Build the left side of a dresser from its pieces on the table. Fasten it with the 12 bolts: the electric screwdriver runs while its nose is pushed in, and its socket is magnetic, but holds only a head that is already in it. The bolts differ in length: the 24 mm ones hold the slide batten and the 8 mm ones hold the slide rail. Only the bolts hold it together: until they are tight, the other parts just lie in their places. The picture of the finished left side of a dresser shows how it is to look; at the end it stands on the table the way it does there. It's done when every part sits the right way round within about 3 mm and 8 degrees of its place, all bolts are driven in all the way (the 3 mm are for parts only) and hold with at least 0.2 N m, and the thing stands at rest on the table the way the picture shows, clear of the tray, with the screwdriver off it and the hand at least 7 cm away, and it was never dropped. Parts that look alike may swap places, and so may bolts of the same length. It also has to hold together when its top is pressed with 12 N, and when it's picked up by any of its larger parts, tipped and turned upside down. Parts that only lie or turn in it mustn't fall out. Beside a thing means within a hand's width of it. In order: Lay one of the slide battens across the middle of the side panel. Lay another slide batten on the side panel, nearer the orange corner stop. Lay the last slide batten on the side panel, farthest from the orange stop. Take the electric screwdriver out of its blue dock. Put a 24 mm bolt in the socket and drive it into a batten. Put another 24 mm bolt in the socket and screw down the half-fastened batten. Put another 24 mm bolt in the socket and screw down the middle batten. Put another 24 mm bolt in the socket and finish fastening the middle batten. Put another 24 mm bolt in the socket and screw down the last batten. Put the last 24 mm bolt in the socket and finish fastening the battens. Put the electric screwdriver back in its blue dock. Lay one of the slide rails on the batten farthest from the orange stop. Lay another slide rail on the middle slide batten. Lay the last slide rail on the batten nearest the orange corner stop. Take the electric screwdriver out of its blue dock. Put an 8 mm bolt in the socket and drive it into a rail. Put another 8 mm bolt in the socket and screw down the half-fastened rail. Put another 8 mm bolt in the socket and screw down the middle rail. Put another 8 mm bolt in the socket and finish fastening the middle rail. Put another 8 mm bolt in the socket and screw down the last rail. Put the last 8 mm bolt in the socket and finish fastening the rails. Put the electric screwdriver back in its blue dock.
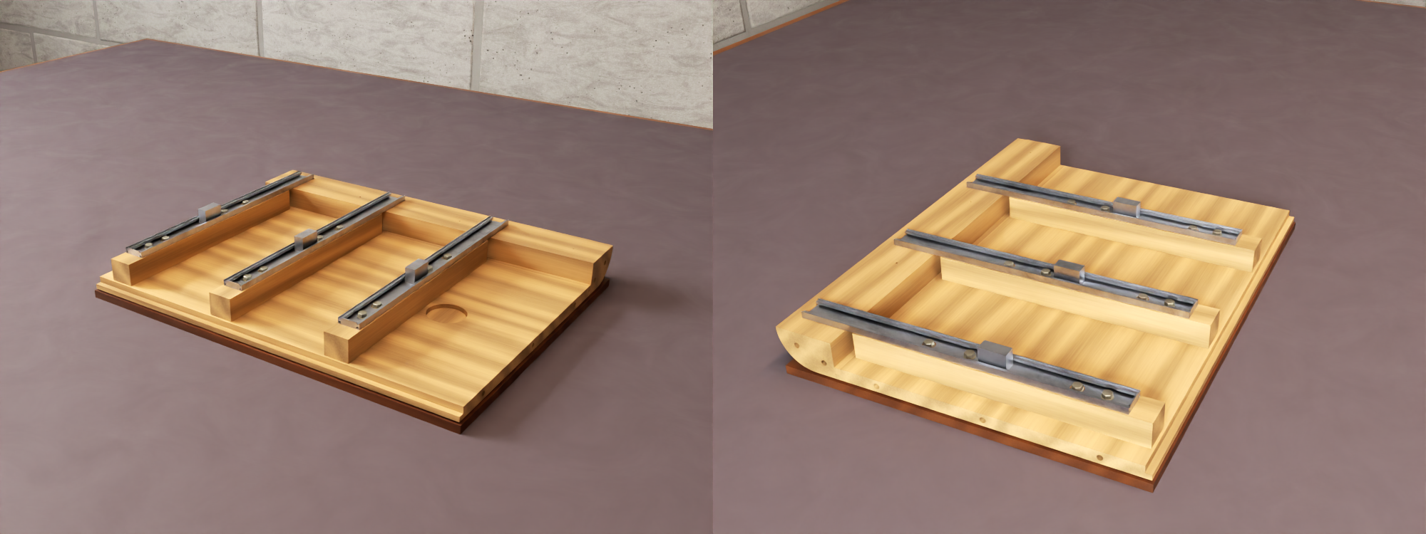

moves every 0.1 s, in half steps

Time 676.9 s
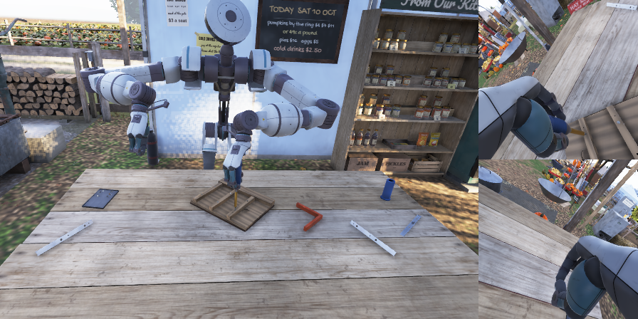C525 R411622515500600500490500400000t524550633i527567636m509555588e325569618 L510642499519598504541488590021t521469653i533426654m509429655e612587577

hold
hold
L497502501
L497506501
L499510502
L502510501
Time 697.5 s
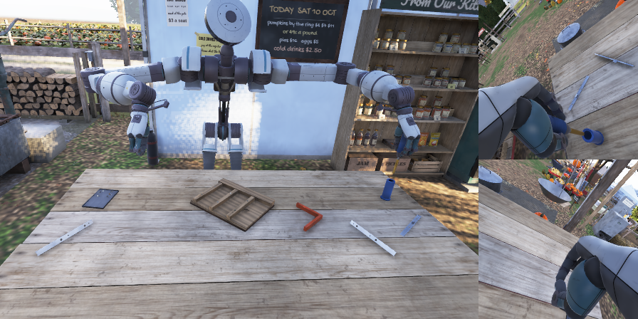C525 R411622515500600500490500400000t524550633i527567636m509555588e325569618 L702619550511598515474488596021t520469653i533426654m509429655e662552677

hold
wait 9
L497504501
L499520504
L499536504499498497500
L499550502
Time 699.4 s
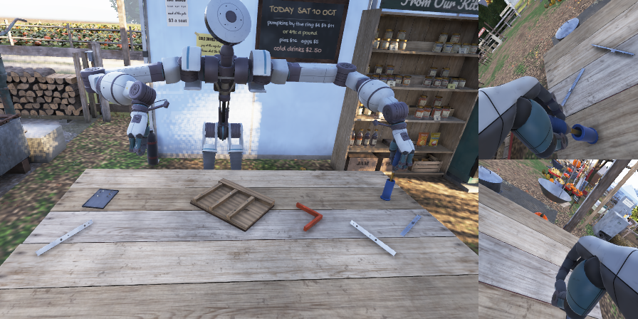C525 R411622515500600500490500400000t524550633i527567636m509555588e325569618 L701639551511598515473488596021t520469653i533426654m509429655e662554675

L500548500
L500536500
L498526499
L499518497
L498516499
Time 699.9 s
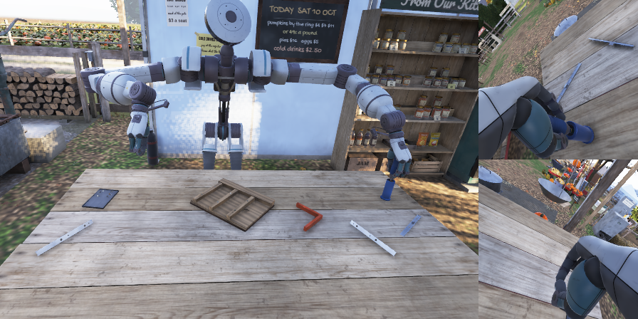C525 R411622515500600500490500400000t524550633i527567636m509555588e325569618 L701649551511598515473489596021t520469653i533426654m509429655e662556673

L500516500
L499514502
L499510502t503471492
hold
hold
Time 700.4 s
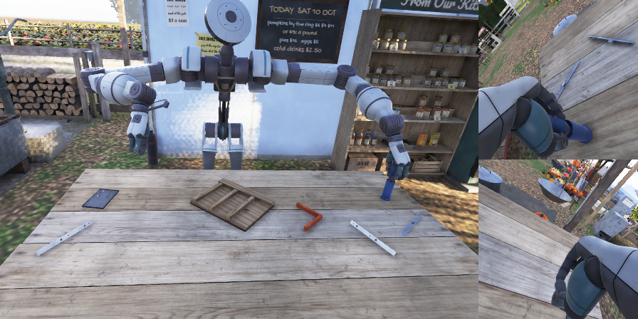C525 R411622515500600500490500400000t524550633i527567636m509555588e325569618 L701652551511598515473489596021t520469653i533426654m509429655e662557672

hold
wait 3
L499500502
L499502502
L500504500
L501504498
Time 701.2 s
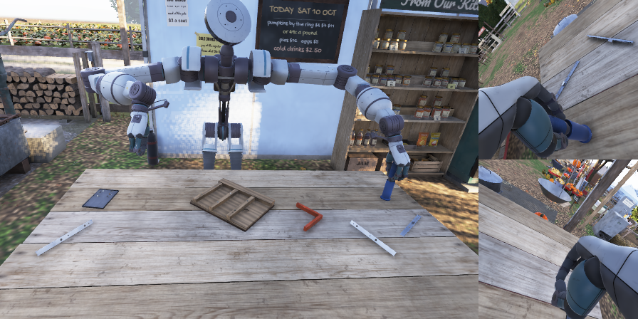C525 R411622515500600500490500400000t524550633i527567636m509555588e325569618 L701653551512598515473489596021t521469653i533426654m509429655e662557672

L500506500
L500506500
L500498500
hold
L499494502
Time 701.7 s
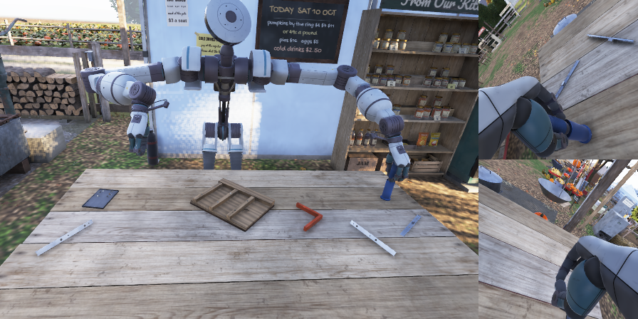C525 R411622515500600500490500400000t524550633i527567636m509555588e325569618 L702654551511598515473489596021t521468653i533426654m509428655e662558671

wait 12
L499500502t501481495i498510496m500508496
Lt500496499i500502499m500502499
Lt500501500i500499500m500499500
hold
Lt500501500
Lt500501500i499500500m500500499
Lt500504500i499497500m500497500
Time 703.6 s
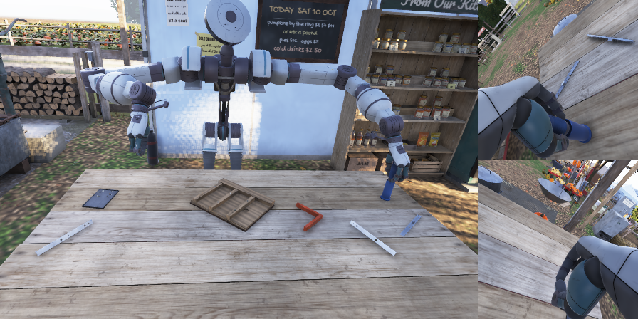C525 R411622515500600500490500400000t524550633i527567636m509555588e325569618 L702654551512598515473489596026t521471653i533423654m509426655e662557672

L500498500t500506500i500491500m500490499
Lt500509500i500486500m500484499
Lt501508500i501485500m500481499
Li500490500m500488500
Lt500502500i500496500
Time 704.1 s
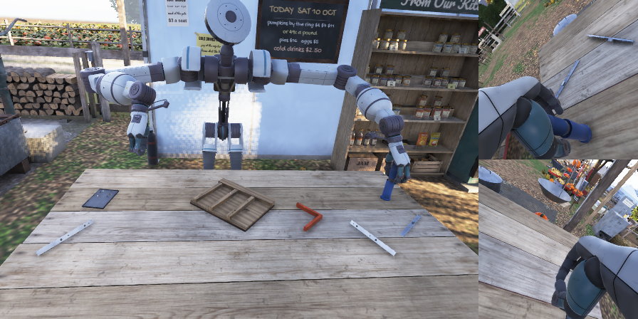C525 R411622515500600500490500400000t524550633i527567636m509555588e325569618 L702653551512598515473489596053t521480653i534406655m509406654e662557672

Lt500499500
Lt500498500
hold
hold
Lt500499500
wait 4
L500490500
L501474498
L501458498
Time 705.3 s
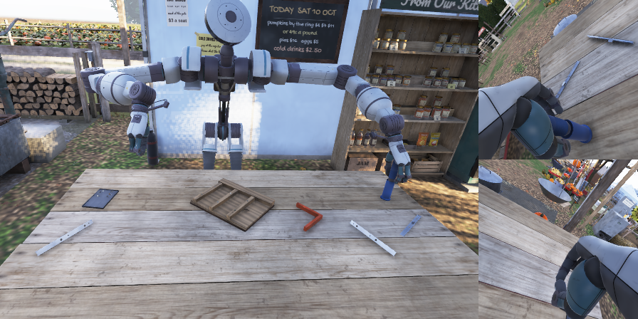C525 R411622515500600500490500400000t524550633i527567636m509555588e325569618 L702651551512598515473489596052t522478653i533405655m509405654e662557672

L500450500
L499436504
L497422503
L497406501
L500400500
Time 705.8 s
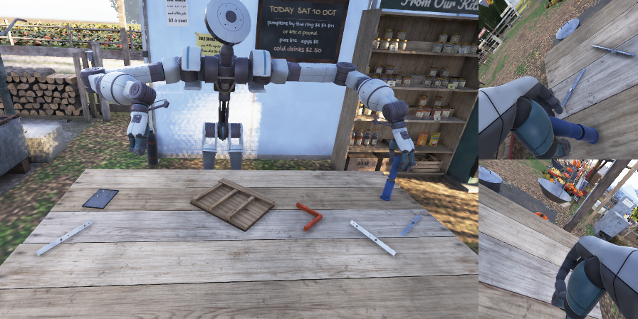C525 R411622515500600500490500400000t524550633i527567636m509555588e325569618 L701633551512598515473489596052t522478653i533406655m509405654e662553677

L501408498
L501422496
L501442496
L503462499
L502482501
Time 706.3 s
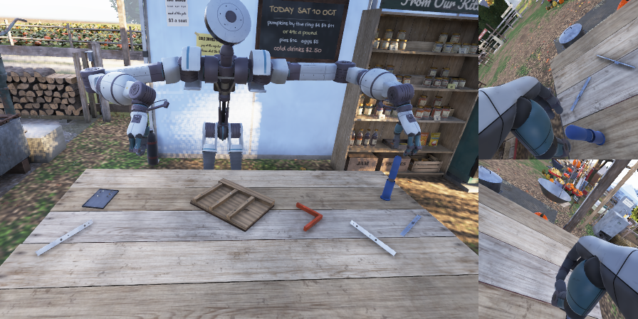C525 R411622515500600500490500400000t524550633i527567636m509555588e325569618 L701616551512598515473489596052t522478653i533406655m509405654e662551678

hold
hold
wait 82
Lt500502500i500497501m500503499
Lt500512501i497486502m498519489
Lt500523501i494478501m498534469
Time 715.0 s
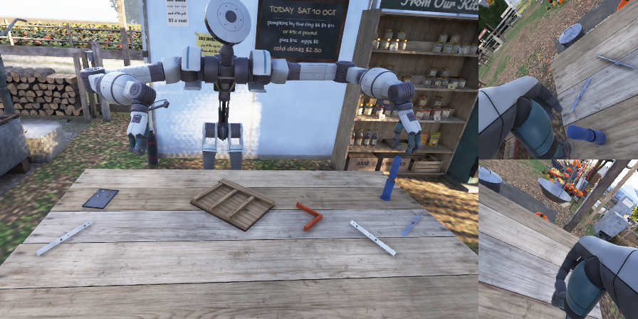C525 R411622515500600500490500400000t524550633i527567636m509555588e325569618 L702615551511598515473489596055t521481654i533401656m508411652e662551678

Lt501526500i492475499m499533454
Lt500524498i493479497m500521457
Lt500515497i497488497m500506473
Li496494498m501502487
Lm501501493
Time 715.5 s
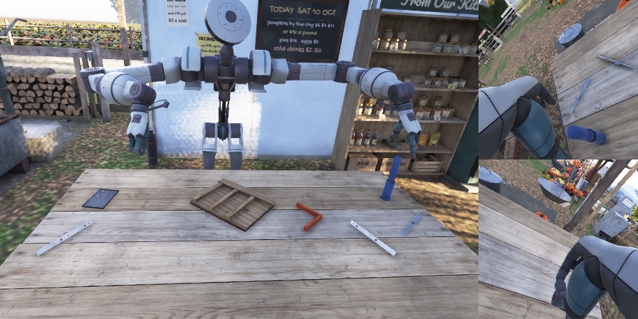C525 R411622515500600500490500400000t524550633i527567636m509555588e325569618 L702614551512598515473489596084t522513652i523371653m508445597e662551678

Lm501501495
Li499500500
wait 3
L499502497t500493502i500502501
L499510491497494501500t500489502i500505502
L498520484497488503500t500487501i500508501
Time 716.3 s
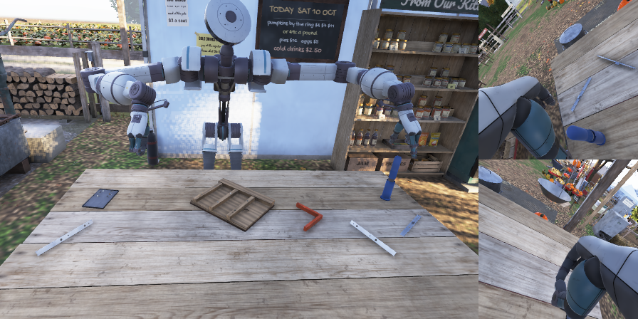C525 R411622515500600500490500400000t524550633i527567636m509555588e325569618 L701615551511598515473489596082t522511653i522372653m508445593e662551678

L494534476494482504500t500488500i500510501
L491544468492478503500t500490500i500509500
L490554461490472504500t500490500i500507499
L489558457488468504500t500491499i500507499
L488562454488466504500t500490494i499509500
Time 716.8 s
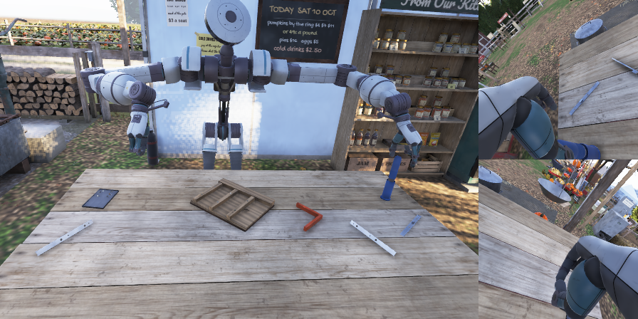C525 R411622515500600500490500400000t524550633i527567636m509555588e325569618 L699627542504600509452494588054t522491653i522388655m508445593e662555671

L487562456488468504500t501489486i499510496
L490552461488472504500t502489483i501511491
L494540472490478503500t501495489i502510486
L497528481494484500500t501496492i503509484
L496518488496490500500t500495496i500502498
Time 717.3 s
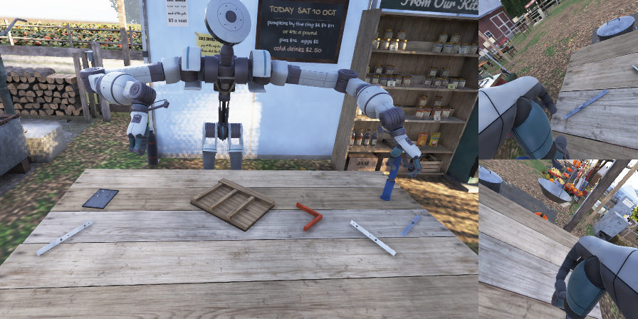C525 R411622515500600500490500400000t524550633i527567636m509555588e325569618 L697638533500600501434499576032t524478637i523404643m508445593e662562664

L497510492t501493496i499500505m500500498
Lt501492497i499503506m500501496
Lt501492498i501508501
Lm500500496
Lm500500496
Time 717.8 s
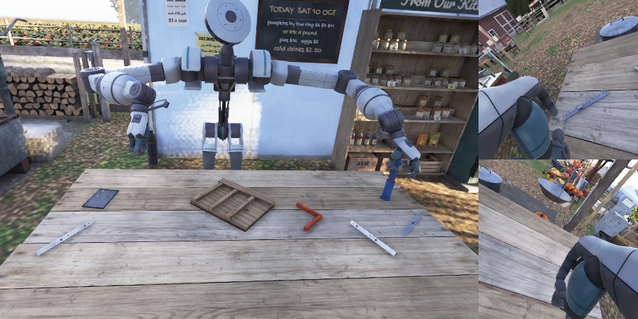C525 R411622515500600500490500400000t524550633i527567636m509555588e325569618 L697640532500600500432500574018t525468632i523411644m508446589e662562663

Li500501500m500500496
Lm500500496
Lm500500496
Li500501498m500500496
Li500501497m500500496
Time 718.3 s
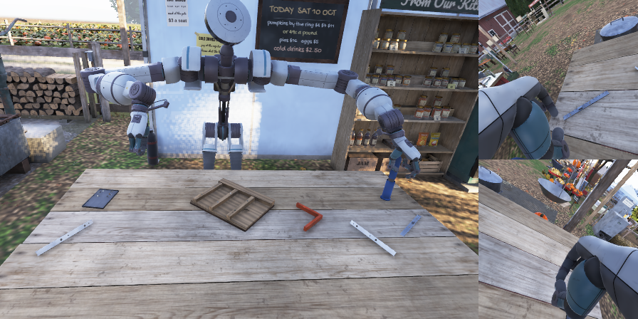C525 R411622515500600500490500400000t524550633i527567636m509555588e325569618 L697640532500600500432500574015t525465631i524413644m509446582e662562663

Lt500501500i500500497m500499497
Lt499508502i500496493m500500512
hold
Lt499507501
hold
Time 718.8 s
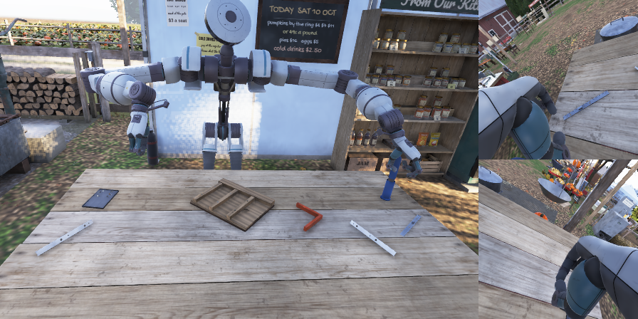C525 R411622515500600500490500400000t524550633i527567636m509555588e325569618 L697640532500600500432500574024t524473633i525410636m509446592e662562663

hold
hold
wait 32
Le501490498
hold
hold
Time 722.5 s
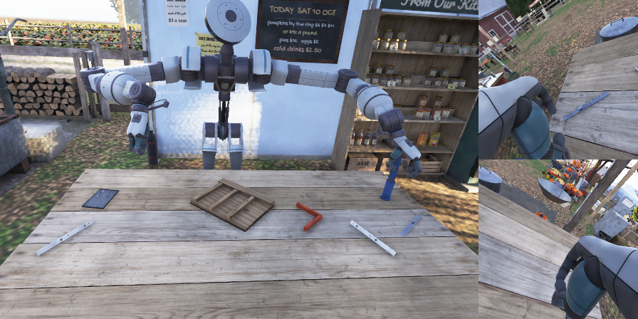C525 R411622515500600500490500400000t524550633i527567636m509555588e325569618 L697640532500600500432500574025t524474633i525410635m508446593e662561663

hold
L500500500e501492498
hold
hold
hold
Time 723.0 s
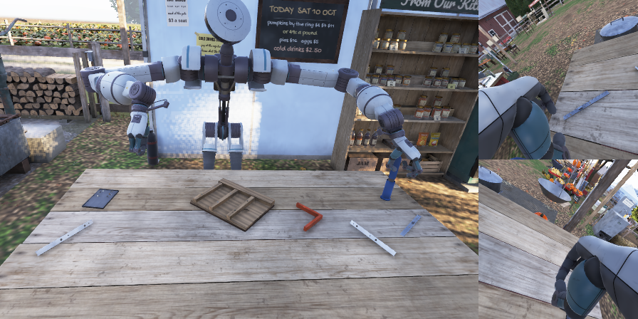C525 R411622515500600500490500400000t524550633i527567636m509555588e325568618 L697640532500600500432500574025t524474633i525410635m508446593e662560663

Le501492498
Re498506499
Le501490496
Re500508500
Le501482498
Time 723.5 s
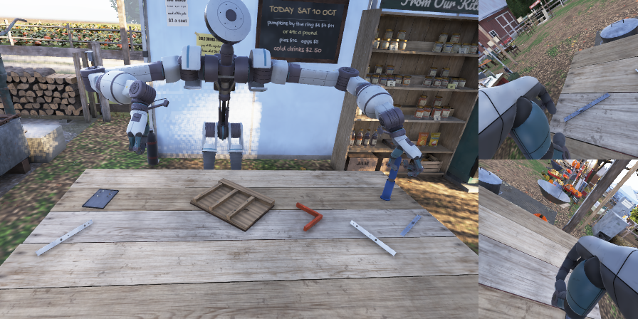C525 R411621515500600500490500400000t524550633i527567636m509555588e325568618 L697639531500600499432500574025t524474633i525410635m508446593e662558663

hold
hold
hold
hold
hold
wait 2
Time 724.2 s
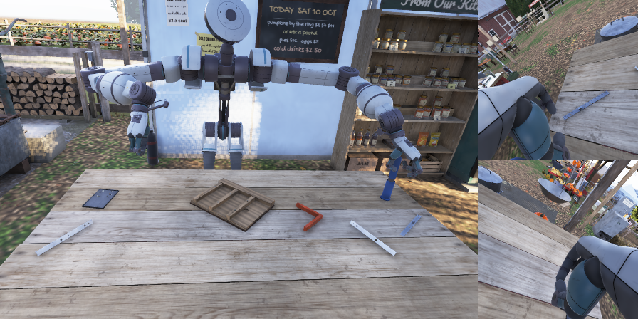C525 R411622515500600500490500400000t524550633i527567636m509555588e326568618 L697640532500600500432500574025t524474633i525410635m508446593e662558662

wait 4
L501504496t500498501i500503500
L503516486500498500500t501494501i501507500
L504532474t501491501
L506550464t501491500i501505500
L507562455500498500500t500499500i501505500
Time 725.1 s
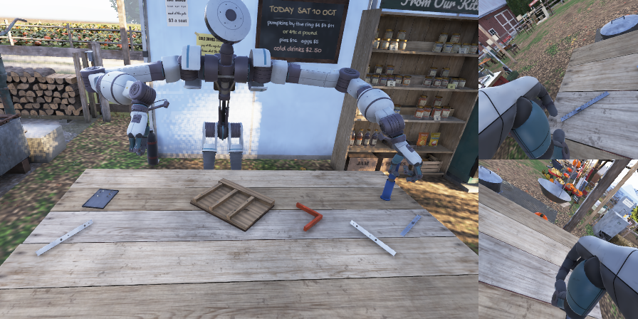C525 R411622515500600500490500400000t524550633i527567636m509555588e326568618 L698646527499600500432500573014t525466634i526416635m508446593e661560656

L511570446501496498500t499501500
L512576438501496498500t499501500
L515580431498496499500t500498500
L516582433498496499500t500500499i500502499e469540406
L516580438499496497500t500497498i500504498m500500498
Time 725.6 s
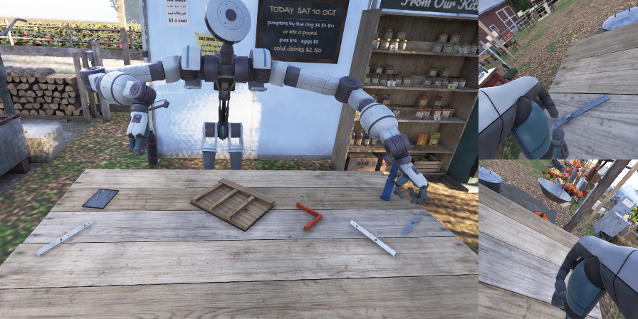C525 R411622515500600500490500400000t524550633i527567636m509555588e326568618 L701663513499600500430499571012t524465634i526420635m509446593e656570635

L516570444t501495498i501506498m500501496
L514562454499498497500t501494498i501505498
L510548463499498497500t500500501i499497501m500500502
L508532473i499495502m500500503
L506520485
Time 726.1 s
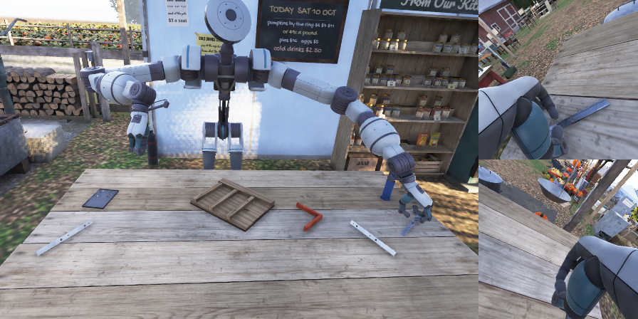C525 R411622515500600500490500400000t524550633i527567636m509555588e326568618 L704680501499600501428499570007t524462633i526422635m509446592e647580617

L503508493m500499501
hold
hold
hold
hold
hold
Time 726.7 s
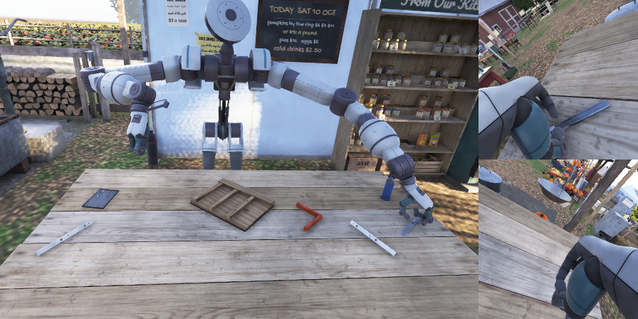C525 R411622515500600500490500400000t524550633i527567636m509555588e326568618 L705681500500600500428500570010t524463633i526421635m509446593e646581616

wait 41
L503506499
L503516497500498500500
L503522497
L501520496
L503514499
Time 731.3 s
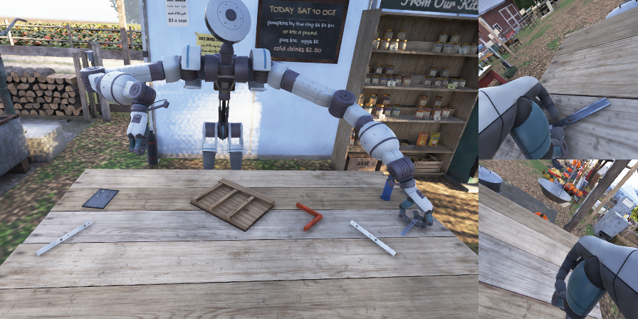C525 R411622515500600500490500400000t524550633i527567636m509555588e326568618 L705684499500600500428500569010t524463633i526421635m509446593e644583614

L501510498
L500508500
hold
L500502500
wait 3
Lt500497500i500502500
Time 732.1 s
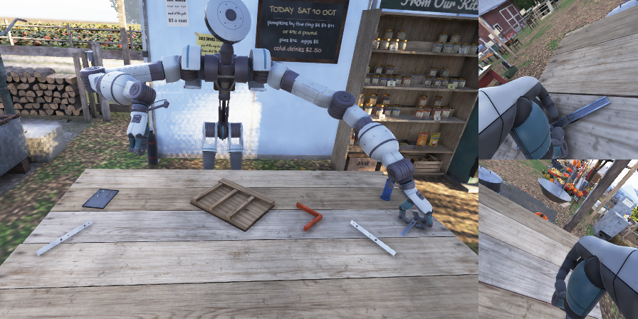C525 R411622515500600500490500400000t524550633i527567636m509555588e326568618 L706686499500600500428500569010t524463633i526421635m509446593e643584613

Lt500494500i501505500
hold
Li501505500
Lt500503500i500504501
Li500504501
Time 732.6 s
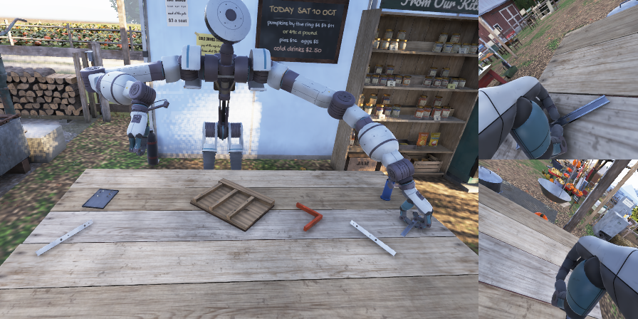C525 R411622515500600500490500400000t524550633i527567636m509555588e326568618 L705686499500600500428500569003t524460633i527427635m509446593e643584613

Lt500502500i499500500
Lt500496499i500503499m500500499
Lt501491497i501505497m500501496
Lt501491497i501507497
Lm500500496
Lm500500496
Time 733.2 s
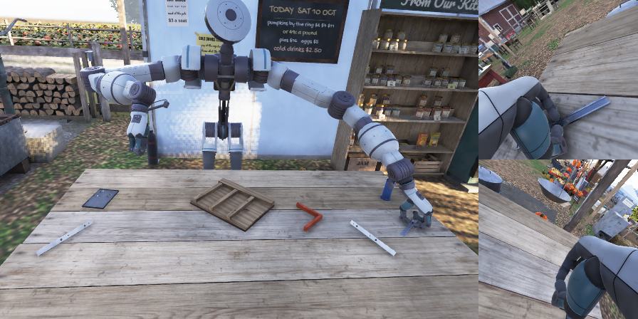C525 R411622515500600500490500400000t524550633i527567636m509555588e326568618 L705686499500600500428500569002t524459633i527428635m509446589e643584613

Lm500500496
Lm500500496
Lm500500496
Lm500500496
Lm500500496
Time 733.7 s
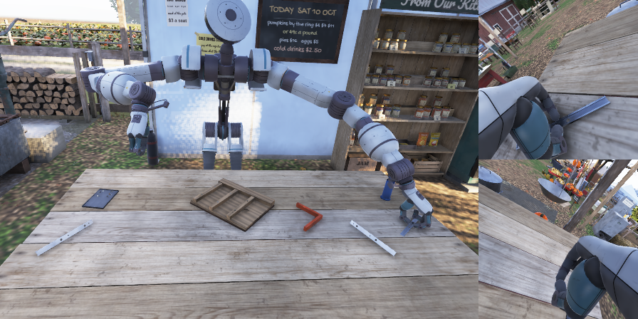C525 R411622515500600500490500400000t524550633i527567636m509555588e326568618 L705686499500600500428500569002t524459633i527428635m509446582e643584613

hold
Lm500499498
Lm500498498
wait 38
R491500501500502500500 L500500500
R475500503500504500500 L500498500
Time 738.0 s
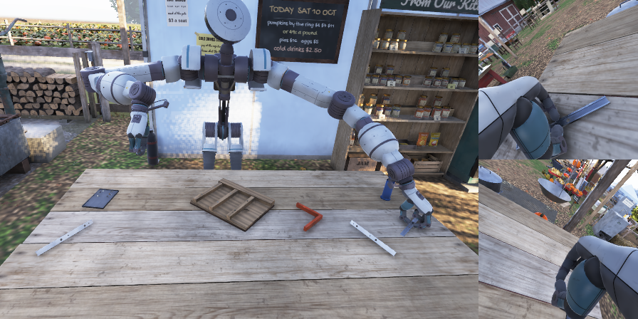C525 R411622515500600500490500400000t524550633i527567636m509555588e325568618 L705686499500600500428500569003t524459633i527428635m509444579e643584613

R458500507500508500500
R446500511500510500500 L499496502
R429500515500512500500 L499490502
R412502516500516500500 L500482500
R402502519500518500500 L500468500
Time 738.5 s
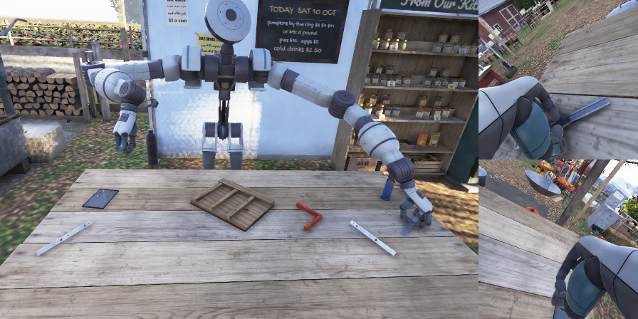C525 R395622518500600500480500402000t524550633i527567636m509555588e321562629 L705684499500600500428500569002t524459633i527428635m509444579e644583614

R401502521500518500500 L497454501e519468518
R403504522500516500500 L487442506502504501500
R405504522500516500500 L467440506504512501500
R411500523500516500500 L440444511507520503500
R418500523500516500500 L413458519510528506500
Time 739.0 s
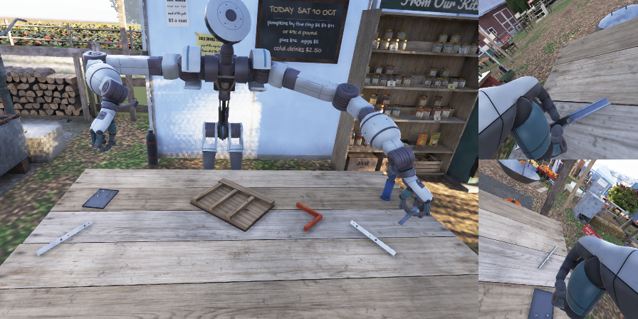C525 R372623522500600500467500406000t524550633i527567636m509555588e318552646 L701672500500600501431499573002t524459633i527428635m509444579e650574622

R429498517500514500500 L399466522512534507500e522468541
R440496511499512502500 L395470521514534508500
R455496506499508502500 L395472516514534508500
R470502505500506500500 L395476516514534508500
R481498503 L397474515512536507500
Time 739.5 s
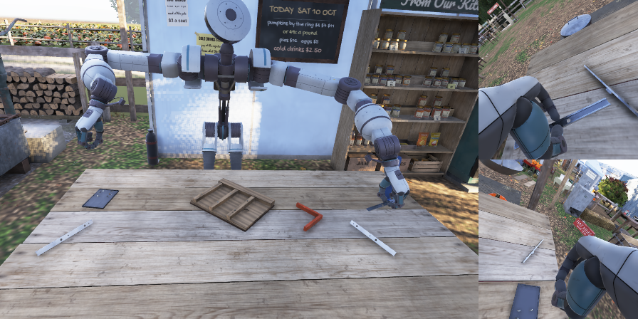C525 R356622526500600500457500410000t524550633i527567636m509555588e317547653 L673663506498599513457487590002t524459633i527428635m509444579e655568631

Re500506504 L398474518512536507500e505482509
L399476522512536507500
L396474519512536507500
L392480517512536507500
L389484518510538506500
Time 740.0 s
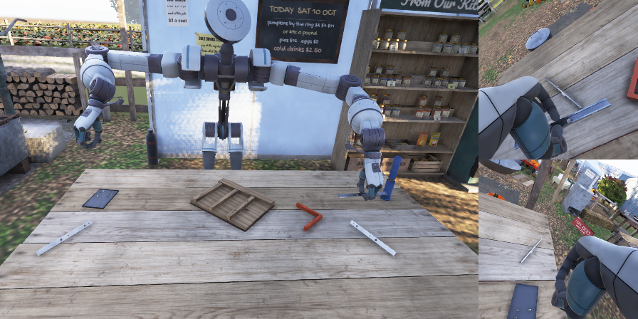C525 R355622526500600500457500410000t524550633i527567636m509555588e317547654 L646656510500597523488477597002t524459633i527428635m509444579e656565632

L389488520510540508500e497494490
L389490520508540507500
L389486520508540507500
L390484523508538507500
L392486524508538507500e493498480
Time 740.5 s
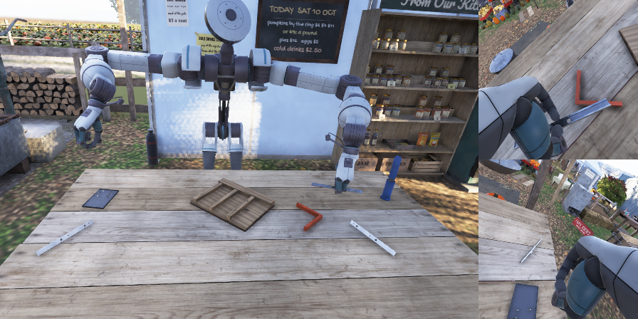C525 R355622526500600500457500410000t524550633i527567636m509555588e317547654 L618653516505596529522471593002t524459633i527428635m509444579e655565630

L391492525508540507500
L391494525506540507500
L390494523503540508500
L390496521503540508500e484506464
L392498517503540508500
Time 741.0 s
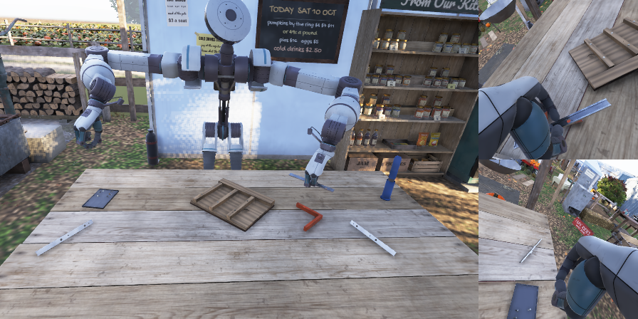C525 R355622526500600500457500410000t524550633i527567636m509555588e317548654 L591651522510595529554470578002t524459633i527428635m509444579e652566623

L396500517503540508500
L399504520501540509500
L401504523501538509500e477510461
L396502523501538509500
L394500522499540508500
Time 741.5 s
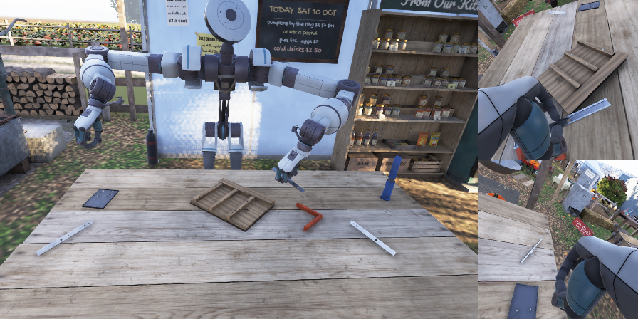C525 R355622526500600500457500410000t524550633i527567636m509555588e317547654 L565651527514596525580474554002t524459633i527428635m509444579e646569612

L395506527499540508500e468518451
L398502524499538508500
L401502523499538508500
L403508526499538508500e460520450
L403512526498538510500
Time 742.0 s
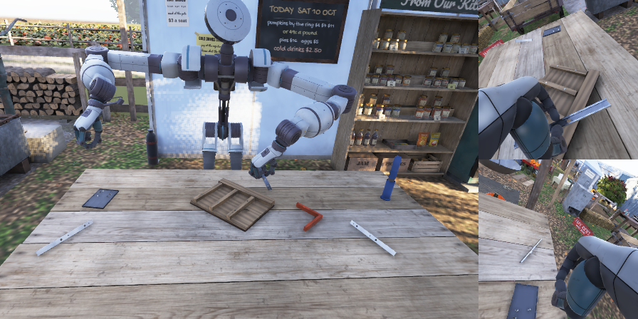C525 R355622526500600500457500410000t524550633i527567636m509555588e317548654 L538653533516597519595480523002t524459633i527428635m509444579e637574599

L404514524497538512500
L407516523496538511500e454526454
L409516522496538511500
L409512522496538511500
L410514520496538511500e444528456
